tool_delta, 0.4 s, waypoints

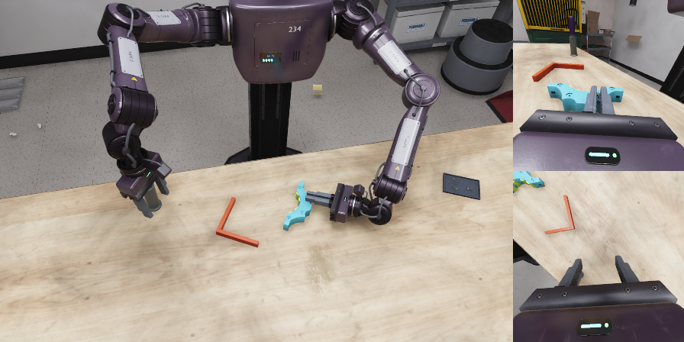R -243 843 571, 16 98 -7, -41 0 -91, 62. L 163 1060 736, -94 13 33, 34 2 94, 6. Base. Camera 1108, 0 79 62, 100 0 0

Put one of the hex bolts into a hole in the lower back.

R500500500500500499500 L499500500500499500515 B500500500
